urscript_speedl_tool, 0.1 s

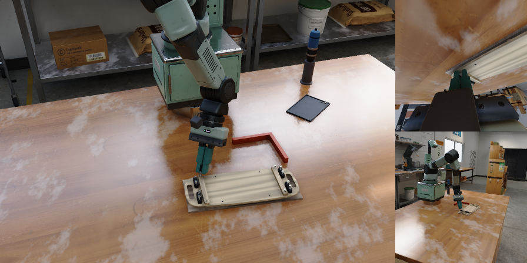R 15 739 833, -18 86 -47, 94 1 -35, 6. Camera 1541, 0 59 81, 100 0 0

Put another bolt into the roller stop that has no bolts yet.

speedl(in_tool([0.002, -0.002, 0.006, 0.00, 0.00, 0.00]), a=5)
rq_move(244)
